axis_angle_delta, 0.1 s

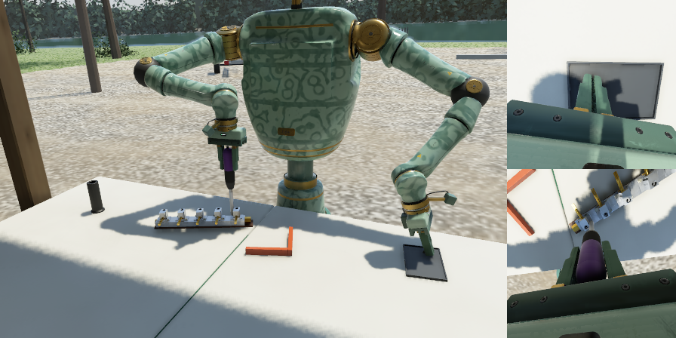R 309 -130 202, 1 1 -100, 7 -100 0, 33. L 282 464 18, 2 34 -94, 100 -6 0, 3. Base. Camera 1300 437 618, -84 -41 -35, -42 91 -4

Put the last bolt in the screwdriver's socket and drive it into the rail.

right position: 0.0 0.0 -0.3; rotation: -0.92 0.38 -0.10 0.3; gripper: 0.0
left position: 0.0 0.0 0.5; rotation: 0.76 0.62 -0.16 0.1; gripper: 0.0
